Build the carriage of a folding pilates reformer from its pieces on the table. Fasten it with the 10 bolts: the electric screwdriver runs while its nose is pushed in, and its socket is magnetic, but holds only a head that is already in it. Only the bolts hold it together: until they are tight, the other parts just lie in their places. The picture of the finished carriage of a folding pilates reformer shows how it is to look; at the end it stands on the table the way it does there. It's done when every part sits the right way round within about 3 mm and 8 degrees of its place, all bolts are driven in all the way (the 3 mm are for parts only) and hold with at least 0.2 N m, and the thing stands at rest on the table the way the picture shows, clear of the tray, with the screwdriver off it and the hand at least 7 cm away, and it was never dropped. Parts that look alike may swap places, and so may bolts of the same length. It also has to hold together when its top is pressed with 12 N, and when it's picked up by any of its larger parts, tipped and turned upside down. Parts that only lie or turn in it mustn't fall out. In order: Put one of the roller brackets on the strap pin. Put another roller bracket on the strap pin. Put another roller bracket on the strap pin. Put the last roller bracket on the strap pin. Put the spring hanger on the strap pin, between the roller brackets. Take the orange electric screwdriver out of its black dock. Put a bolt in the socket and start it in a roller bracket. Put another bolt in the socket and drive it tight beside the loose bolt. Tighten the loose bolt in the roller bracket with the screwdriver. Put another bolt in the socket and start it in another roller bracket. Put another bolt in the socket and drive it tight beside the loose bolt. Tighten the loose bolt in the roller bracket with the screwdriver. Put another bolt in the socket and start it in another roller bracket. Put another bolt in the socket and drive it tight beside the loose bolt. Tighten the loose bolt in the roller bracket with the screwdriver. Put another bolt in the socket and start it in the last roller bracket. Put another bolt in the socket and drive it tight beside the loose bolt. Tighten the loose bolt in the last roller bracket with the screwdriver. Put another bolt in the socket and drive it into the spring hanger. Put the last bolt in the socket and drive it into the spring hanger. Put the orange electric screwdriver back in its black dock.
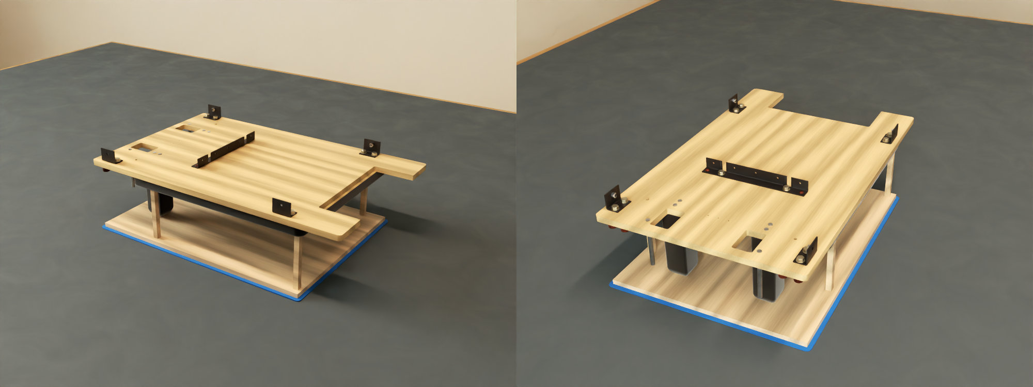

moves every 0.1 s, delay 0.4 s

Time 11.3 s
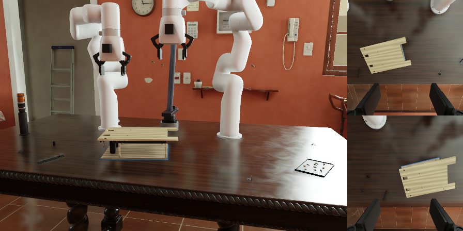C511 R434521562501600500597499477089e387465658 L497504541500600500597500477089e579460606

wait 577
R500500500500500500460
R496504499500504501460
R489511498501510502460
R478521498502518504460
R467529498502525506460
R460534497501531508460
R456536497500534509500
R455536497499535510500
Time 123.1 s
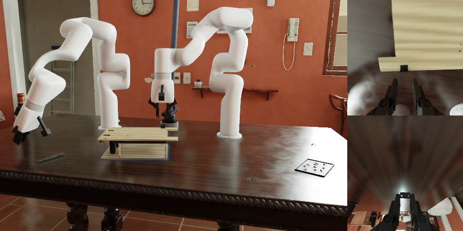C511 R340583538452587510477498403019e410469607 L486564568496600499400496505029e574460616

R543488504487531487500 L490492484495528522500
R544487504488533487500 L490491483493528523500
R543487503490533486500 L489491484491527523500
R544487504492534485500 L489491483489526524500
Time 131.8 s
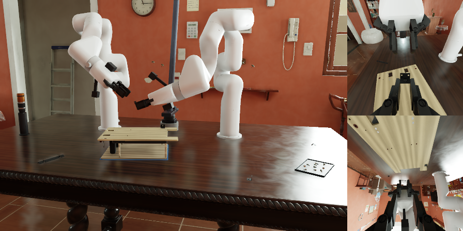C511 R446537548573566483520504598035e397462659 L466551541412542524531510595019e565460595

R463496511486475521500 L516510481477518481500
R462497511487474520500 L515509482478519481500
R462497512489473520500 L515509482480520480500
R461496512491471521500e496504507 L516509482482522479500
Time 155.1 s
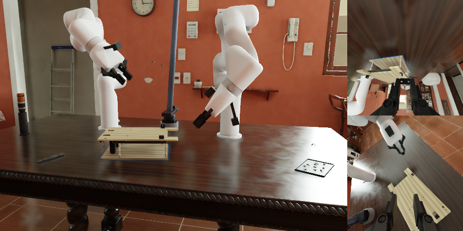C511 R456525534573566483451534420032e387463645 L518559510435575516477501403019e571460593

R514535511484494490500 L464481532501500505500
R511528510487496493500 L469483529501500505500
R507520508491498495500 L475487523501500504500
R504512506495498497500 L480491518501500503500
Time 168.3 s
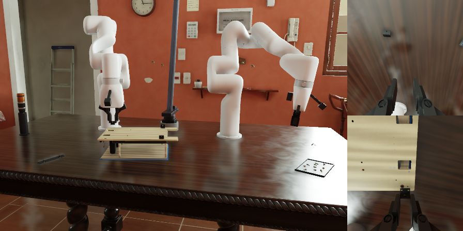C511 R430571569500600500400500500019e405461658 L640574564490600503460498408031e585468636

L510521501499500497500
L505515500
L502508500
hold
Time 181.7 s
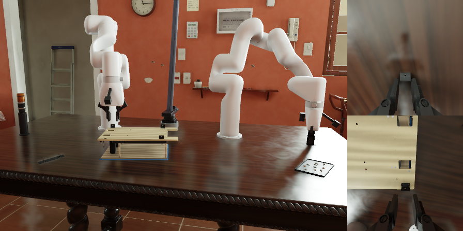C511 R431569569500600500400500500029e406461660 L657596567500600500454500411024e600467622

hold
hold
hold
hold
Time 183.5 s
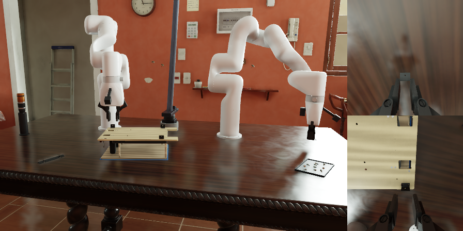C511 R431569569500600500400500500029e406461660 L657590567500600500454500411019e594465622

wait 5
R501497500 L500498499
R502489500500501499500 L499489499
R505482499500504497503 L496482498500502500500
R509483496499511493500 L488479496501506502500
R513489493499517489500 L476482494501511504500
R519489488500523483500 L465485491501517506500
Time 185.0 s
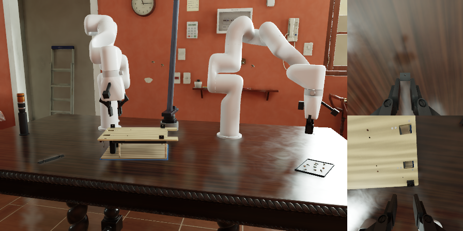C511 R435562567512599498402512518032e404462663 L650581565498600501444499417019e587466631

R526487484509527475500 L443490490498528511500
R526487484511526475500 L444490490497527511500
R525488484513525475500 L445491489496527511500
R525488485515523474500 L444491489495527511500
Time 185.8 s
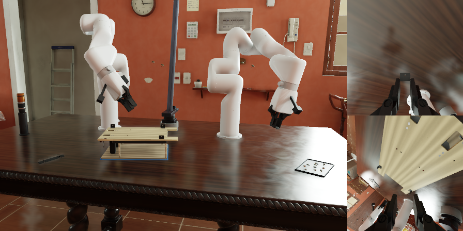C511 R456552553565574485468545583032e403460653 L606573558475597506406477477019e592479651

R520490487517512478500 L445491491491525512500e534514492
R517491488514509481500 L445490491490525512500
R513494491512506485500 L445489491489525513500
R508496494508504490500 L447489490489523513500
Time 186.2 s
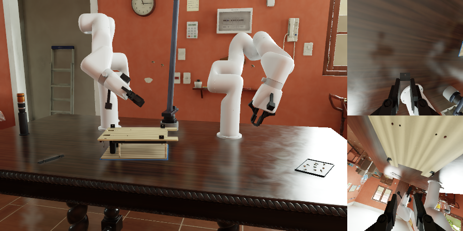C511 R466547547584550481506526596032e405460645 L583568554463593509409462515019e602485652

R506498497505502493500 L446490489488522513500e534507469
L443490489487523513500
L444490490486522512500
L444489489485521513500e526504452
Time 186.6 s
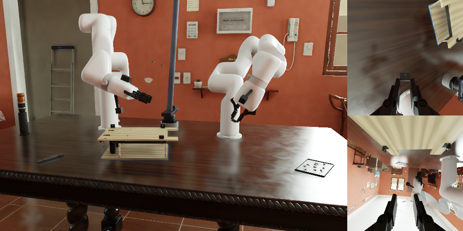C511 R472543542592532478522504598032e408460638 L561564551452587512428453551019e616489644

R500500500 L443489489485521513500
L445488487484520513500
L447489487484519513500
L448490488483519514500
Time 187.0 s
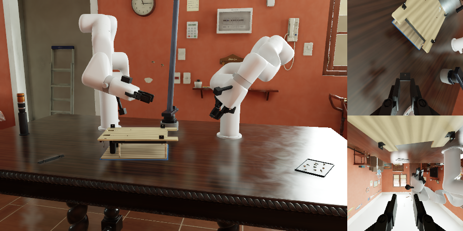C511 R473543541593529478523500597032e409460637 L538560547442580514457455578019e628490626

L448492490483518513500e501507440
L452492490484515512500
L458493489485513511500
L466495490487511509500
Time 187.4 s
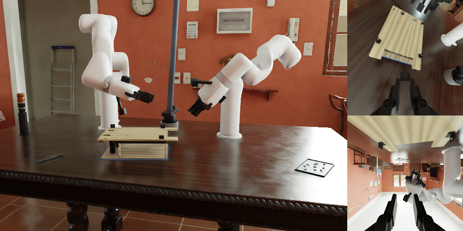C511 R474543541593529478523500597032e409460637 L515555543432572517490469595019e631490601

L473497492490508507500
L480497494493505505500
L488498496496503503500
L494498498498501502500
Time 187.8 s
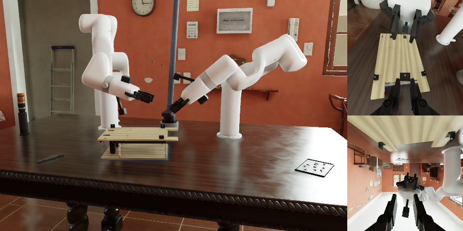C511 R474543541593529478523500597032e409460637 L497553539425564519516490598019e628493580

hold
hold
hold
hold
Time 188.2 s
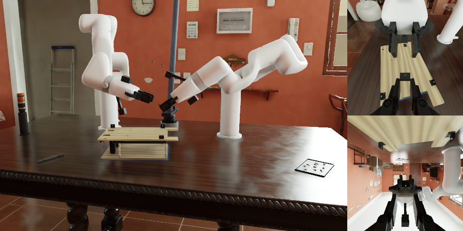C511 R474543541593529478523500597032e409460637 L489551538423561519524500597019e625494574

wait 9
R504502499
R510504498499500501500
R514505498499499501500
R514504497499499501500
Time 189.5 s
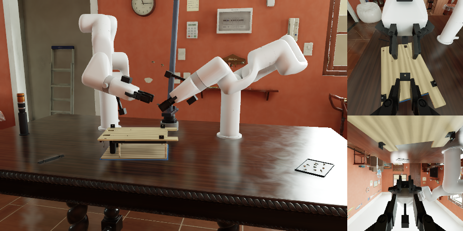C511 R473543541593529478523500597032e409460637 L489551537422560519523500597019e625494574

R512504498
R511503499
R506503499
hold
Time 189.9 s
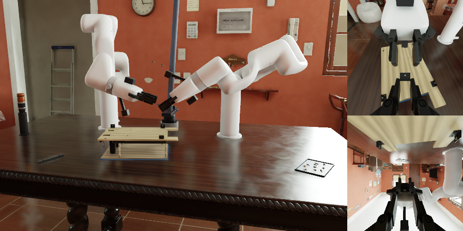C511 R478545540593530479522502598032e411460634 L489551537422560519523500597019e625494574

hold
hold
hold
R500500500500500500493
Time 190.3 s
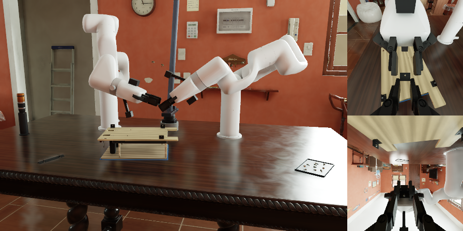C511 R481546540593530479522502598032e412460633 L489551537422560519523500597019e625494574

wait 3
R500500500500500500486
hold
R500500500
hold
R500500500500500500492
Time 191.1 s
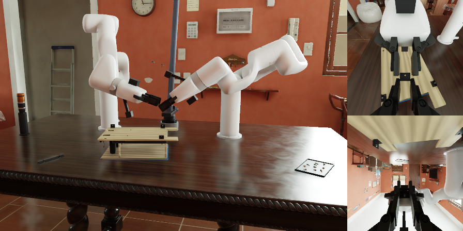C511 R481546540593530479522502598023e412460633 L489551537422560519523500597019e625494574

hold
hold
hold
hold
hold
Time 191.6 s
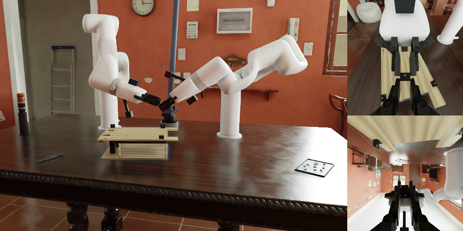C511 R481546540593530479522502598019e412460633 L489551538422560519524500597019e625494574

L500500500500500500515
L500500500500500500503
L500500500500500500512
hold
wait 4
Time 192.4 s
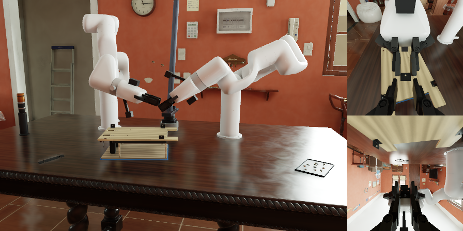C511 R481546540593530479522502598019e412460633 L489551537422560519524500597027e625494574

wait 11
R497499500 L504497499
R492498500501500501500 L510492497
R489499495504502503500 L516487495500499499500
R492503487508503505500 L520485495501499498500
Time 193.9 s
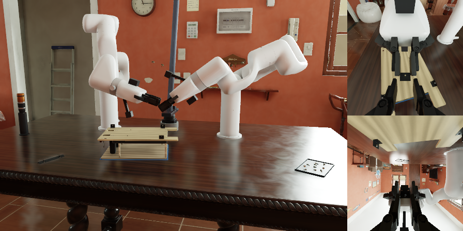C511 R481546540593530479522502598019e412460633 L489551538422560519524500597031e625494574

R496505477514504509500 L523486496504496495509
R497506468519507513500 L525488496508492491500
R493504463522510516500 L527491498512488486500
R487504464523512517500 L531493498515484482500
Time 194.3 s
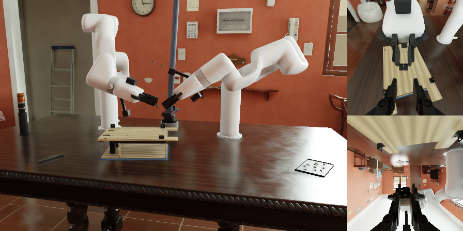C511 R478546537591534478524497597019e412460633 L495547536423561518523500597031e629495580

R478501464522514517500 L534492497516479480500
R471499466521515518500 L536492496516477479500e482475532
R466499470520517518500 L536492495514476478500
R464499475519518518500 L537492495513474478500
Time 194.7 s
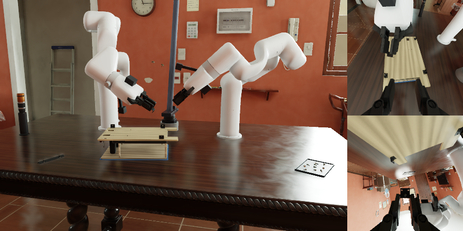C511 R475548523580558482539474589019e416462626 L506543534432572515504483598040e628488592

R462502482517519518500 L536491496511473478500
R460504488516519519500 L539490494510471479500e477483521
R460507495514520519500 L537490495508472480500
R461513502514521519500e509503496 L539490494506471480500
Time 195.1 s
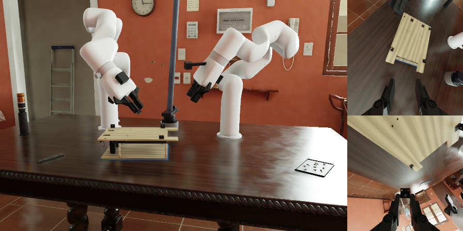C511 R461547511559579486565463567019e419464619 L521539533452587510463469588040e621478606

R465518509512521519500 L535490495504473481500
R469521515510521519500 L533491496502474483500
R474523517507520518500 L527492497501478486500
R479526517506517516500e516502503 L522495498500482488500
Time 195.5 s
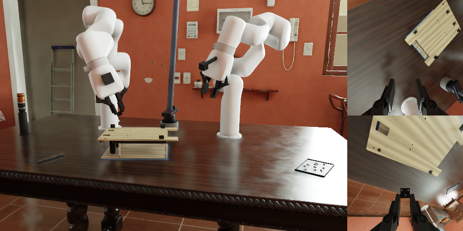C511 R445550508533594492589472537019e421465616 L537535530475597505424477560040e612473615

R486526513504512512500e530507500 L517496497499487491500
R494526507502507507500e531510498 L512498498499491494500
R498524502501503504500 L507498498499495496500
R500520501 L502499499500498498500
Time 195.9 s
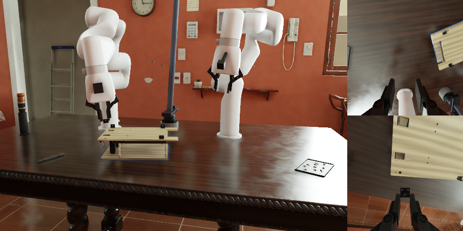C511 R433560514508600498599493507019e425466617 L548532528494600501405494532040e605469620

R501513500500500500500 L501499499
hold
R500502501
hold
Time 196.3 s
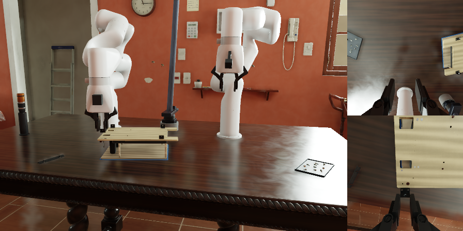C511 R432569516500600500600500501019e434469615 L551531527500600500403500523040e603469621

hold
hold
hold
hold
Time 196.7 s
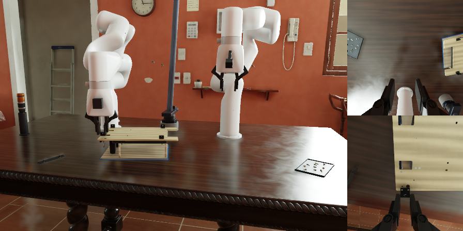C511 R432571516501600500600499501019e434470614 L552531527500600500403500523040e603469621

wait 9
R501503500
R501506500
R501508500
R499506499
hold
hold
hold
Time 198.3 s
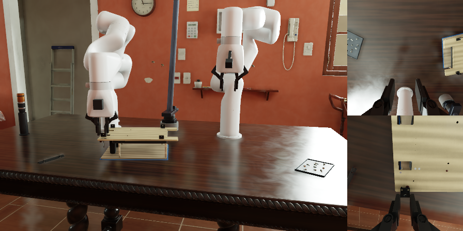C511 R432573516501600500600499501019e435470614 L552531527500600500403500523040e603469621

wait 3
R500501501
R500501502
hold
R500502501
hold
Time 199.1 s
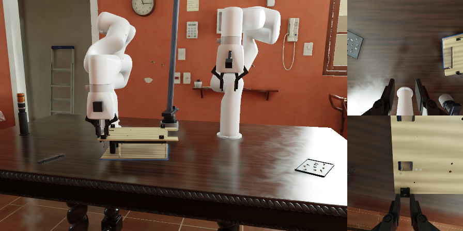C511 R432574515501600500600499501019e435470613 L552531527500600500403500523040e603469621

R500501500
hold
hold
hold
